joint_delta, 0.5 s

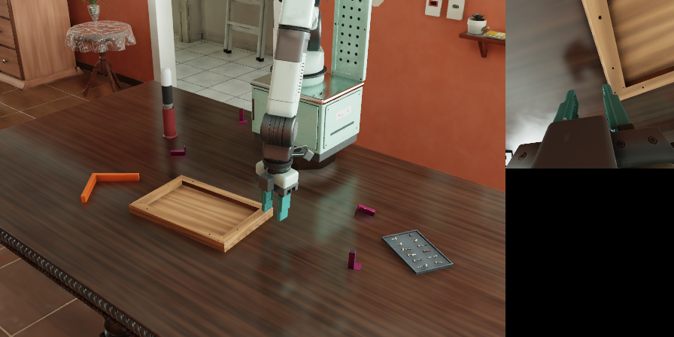R joints -38 53 -8 109 10 23 28, 371 188 52, -5 -9 -100, -7 -99 9, 40. Camera 1365 983 815, -67 -58 -46, -65 76 0

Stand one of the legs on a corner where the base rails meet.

R272556386439559624776500
